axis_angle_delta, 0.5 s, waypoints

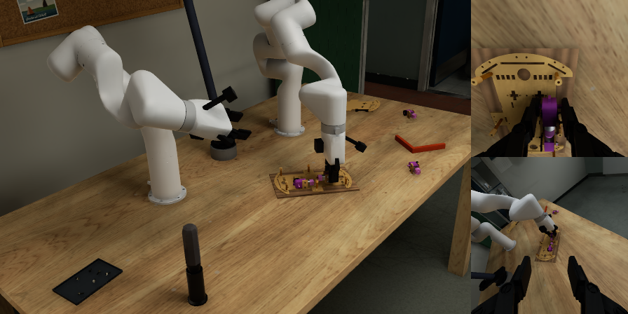R 401 -330 330, 24 89 -39, 79 -42 -46, 55. L 454 38 53, 0 0 -100, 75 -66 0, 35. Camera 1227 -1187 815, -63 64 -44, 73 68 -6

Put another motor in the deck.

right position: 0.0 0.0 0.0; rotation: 0.86 -0.37 -0.35 0.1
left position: 0.0 -0.1 -0.3; rotation: -0.93 -0.11 0.35 0.1; gripper: 0.0
